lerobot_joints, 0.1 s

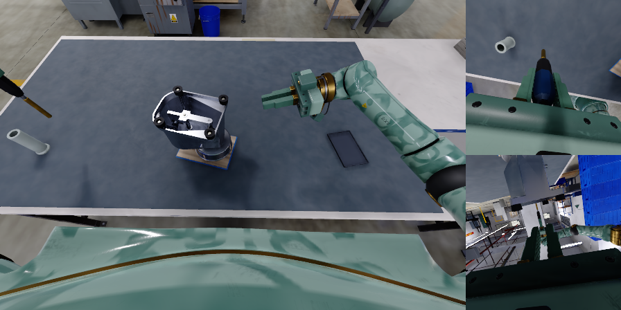R joints 45 39 -42 94 144 -76 129, 469 -80 1010, -9 97 -24, -100 -10 1, 12. L joints 94 66 -70 59 128 -132 -140, 488 587 1075, -1 1 -100, 0 -100 -1, 28. Torso joints 337. Base. Head 1 62. Camera 131 2 1353, 46 1 -89, 2 -100 0
{"right_j1.pos": 45.4, "right_j2.pos": 39.5, "right_j3.pos": -42.3, "right_j4.pos": 93.8, "right_j5.pos": 144.1, "right_j6.pos": -76.3, "right_j7.pos": 129.2, "right_grip.pos": 11, "left_j1.pos": 94.1, "left_j2.pos": 65.8, "left_j3.pos": -69.9, "left_j4.pos": 58.7, "left_j5.pos": 128.1, "left_j6.pos": -132.4, "left_j7.pos": -139.7, "left_grip.pos": 25, "t1.pos": 336.6, "forward.pos": 0.0, "left.pos": 0.0, "turn_left.pos": 0.0, "pan.pos": 1.2, "tilt.pos": 62.3}

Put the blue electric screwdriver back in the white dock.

{"right_j1.pos": 45.4, "right_j2.pos": 39.4, "right_j3.pos": -42.5, "right_j4.pos": 94.2, "right_j5.pos": 143.7, "right_j6.pos": -75.9, "right_j7.pos": 129.5, "right_grip.pos": 11, "left_j1.pos": 93.9, "left_j2.pos": 66.2, "left_j3.pos": -69.6, "left_j4.pos": 58.8, "left_j5.pos": 128.0, "left_j6.pos": -131.9, "left_j7.pos": -140.3, "left_grip.pos": 16, "t1.pos": 336.6, "forward.pos": -2.4, "left.pos": 7.4, "turn_left.pos": 0.0, "pan.pos": 1.2, "tilt.pos": 62.3}
